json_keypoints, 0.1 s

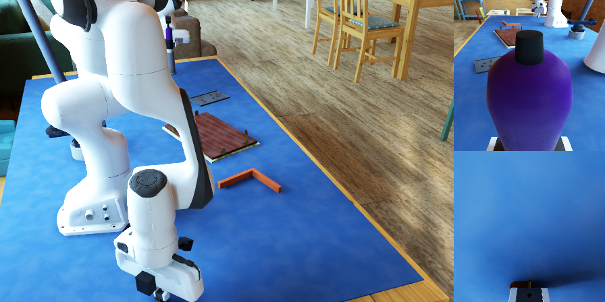R 124 -717 20, 0 0 -100, 66 -75 0, 0. L 425 694 140, -14 -95 -28, -99 14 4, 32. Camera 60 -1442 758, 25 84 -49, 96 -29 -2
{"right": {"points": [124.5, -716.3, 140.2, 117.7, -709.0, 20.2, 131.2, -724.2, 20.3]}, "left": {"points": [441.6, 808.1, 173.8, 399.0, 697.8, 140.6, 450.2, 690.8, 138.6]}}

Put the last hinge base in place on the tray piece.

{"right": {"points": [124.7, -716.4, 141.2, 117.8, -709.1, 21.2, 131.1, -724.0, 21.2]}, "left": {"points": [441.6, 808.0, 173.8, 414.9, 695.5, 140.0, 434.7, 692.9, 139.3]}}
